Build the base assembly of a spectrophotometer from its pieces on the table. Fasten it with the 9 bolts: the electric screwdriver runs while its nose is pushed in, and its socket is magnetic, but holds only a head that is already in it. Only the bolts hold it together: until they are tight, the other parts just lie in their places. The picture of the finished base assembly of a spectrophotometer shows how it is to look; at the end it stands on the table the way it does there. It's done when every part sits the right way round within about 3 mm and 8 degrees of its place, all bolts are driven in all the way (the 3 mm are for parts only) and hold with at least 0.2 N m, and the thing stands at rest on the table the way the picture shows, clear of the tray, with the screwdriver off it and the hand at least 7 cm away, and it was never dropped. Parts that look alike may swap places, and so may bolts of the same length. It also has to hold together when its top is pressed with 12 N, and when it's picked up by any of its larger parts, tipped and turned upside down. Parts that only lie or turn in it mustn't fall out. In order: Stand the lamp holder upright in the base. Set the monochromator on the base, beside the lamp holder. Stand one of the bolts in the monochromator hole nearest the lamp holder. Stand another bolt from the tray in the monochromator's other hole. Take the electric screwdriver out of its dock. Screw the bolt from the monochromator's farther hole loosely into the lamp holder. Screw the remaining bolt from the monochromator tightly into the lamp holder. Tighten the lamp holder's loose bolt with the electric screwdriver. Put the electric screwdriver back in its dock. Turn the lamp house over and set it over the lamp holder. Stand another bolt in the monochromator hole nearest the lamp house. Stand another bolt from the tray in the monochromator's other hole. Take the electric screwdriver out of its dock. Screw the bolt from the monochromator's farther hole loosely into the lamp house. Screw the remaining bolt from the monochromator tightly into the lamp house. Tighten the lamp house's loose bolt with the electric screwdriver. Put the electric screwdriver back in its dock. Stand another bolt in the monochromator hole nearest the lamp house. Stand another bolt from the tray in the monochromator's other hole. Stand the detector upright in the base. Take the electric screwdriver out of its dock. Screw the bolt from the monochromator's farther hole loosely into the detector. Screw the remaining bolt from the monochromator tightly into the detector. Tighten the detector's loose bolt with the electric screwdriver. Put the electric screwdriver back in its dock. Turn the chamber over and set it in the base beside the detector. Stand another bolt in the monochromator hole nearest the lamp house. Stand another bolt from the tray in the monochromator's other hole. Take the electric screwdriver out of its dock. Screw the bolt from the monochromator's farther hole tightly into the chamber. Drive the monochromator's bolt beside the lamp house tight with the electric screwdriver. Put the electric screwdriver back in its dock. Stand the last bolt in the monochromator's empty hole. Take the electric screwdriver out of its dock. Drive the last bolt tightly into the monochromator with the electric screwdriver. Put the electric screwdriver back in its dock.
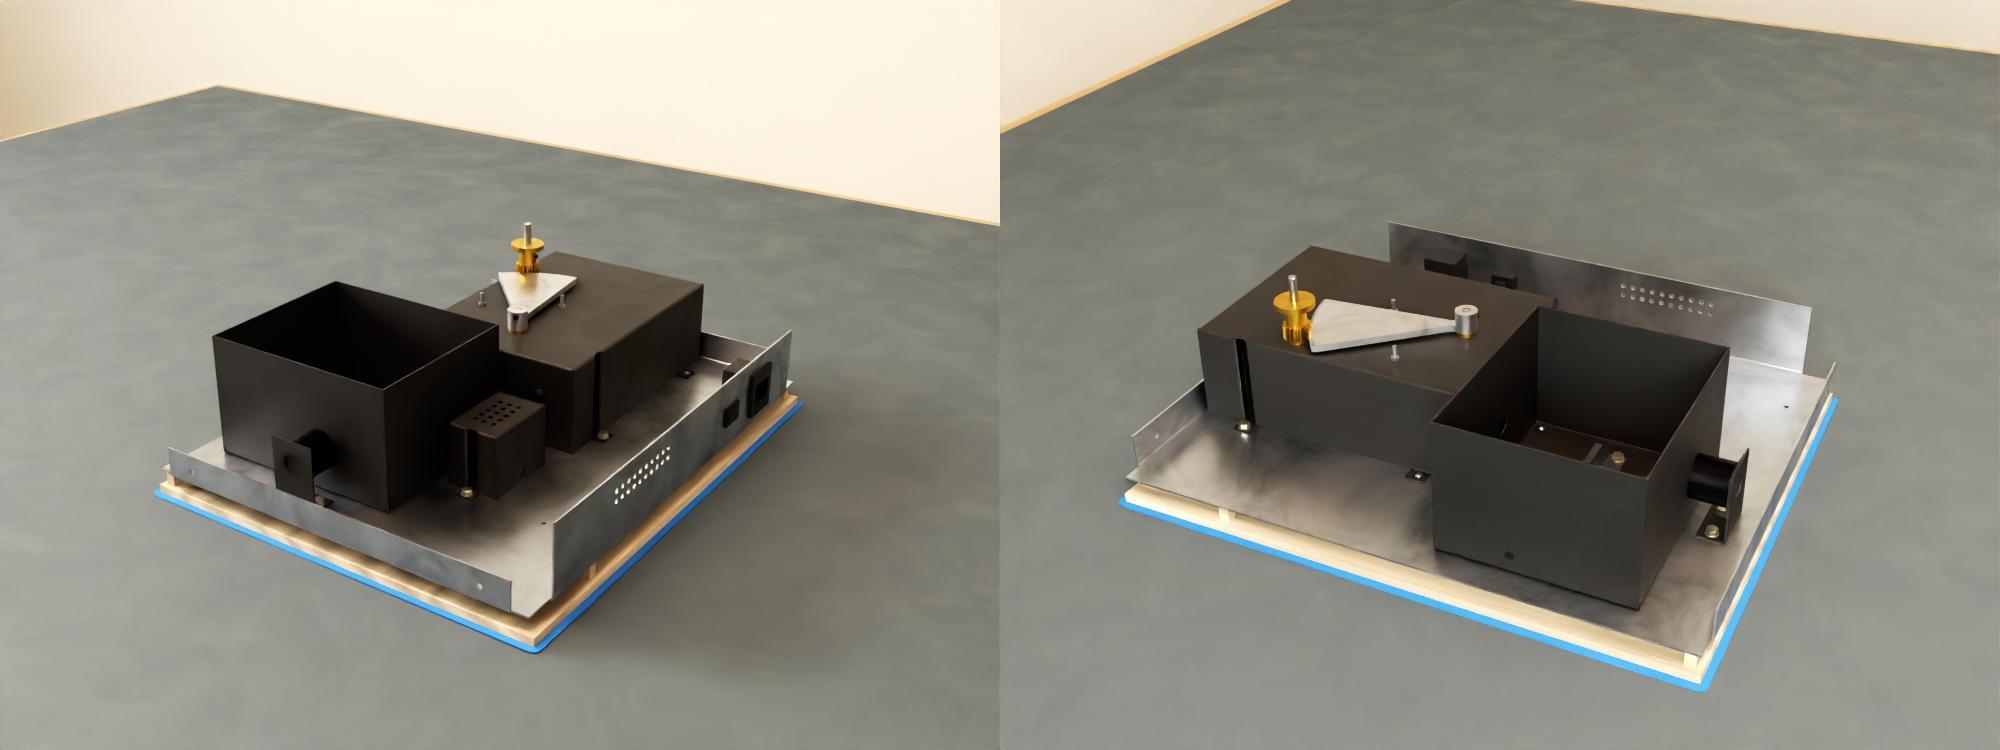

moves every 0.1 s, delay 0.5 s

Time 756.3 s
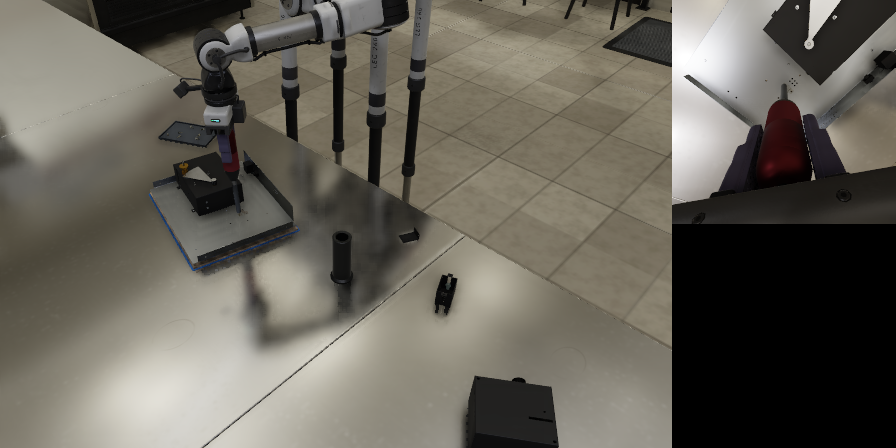C540 R444673507501600501506499600036e525605544

hold
R501499500
R501499501
hold
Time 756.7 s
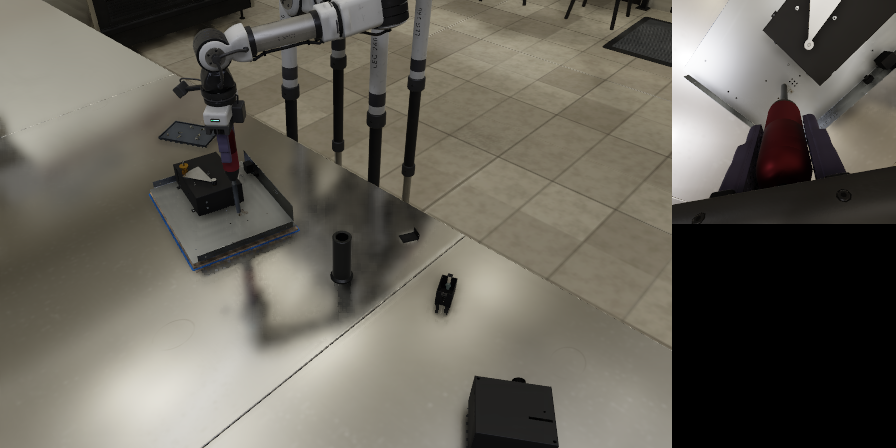C540 R444673507501600501506499600036e525605544

hold
R499499500
hold
hold
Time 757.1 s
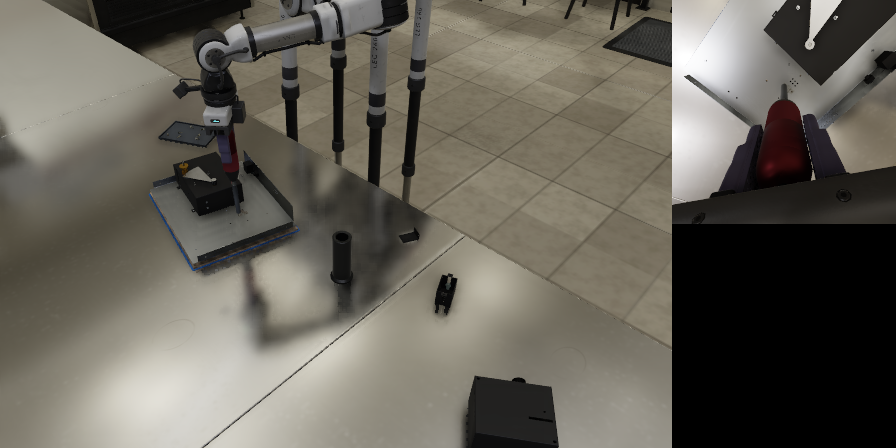C540 R444673507501600501506499600036e525605544

hold
hold
hold
hold
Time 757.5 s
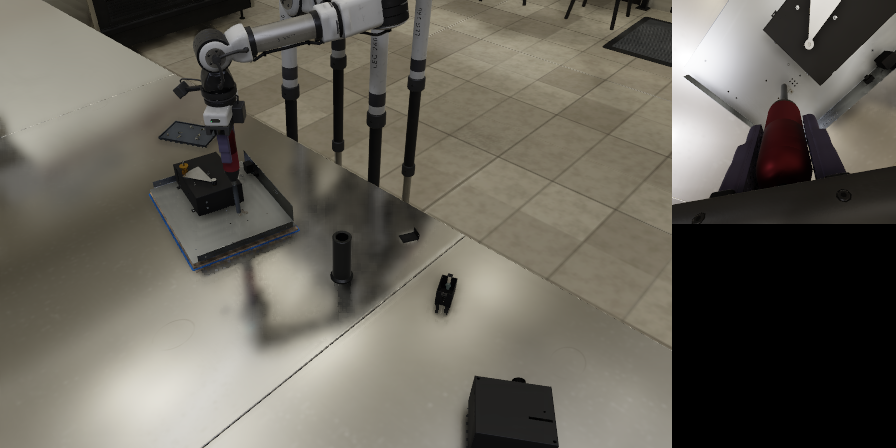C540 R444673507501600501506499600036e525605544

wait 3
R500500500
R500502500
R500503500
R500503500
R500499500
hold
R500499500
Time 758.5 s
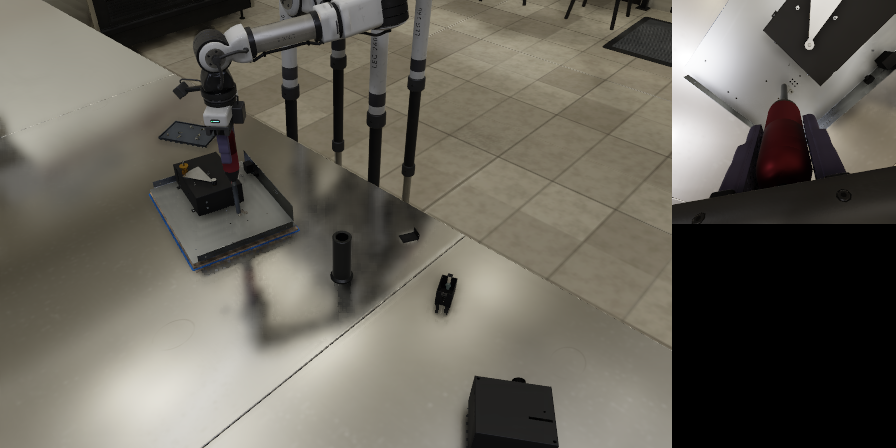C540 R444673507501600501506499600036e525606544

hold
hold
hold
hold
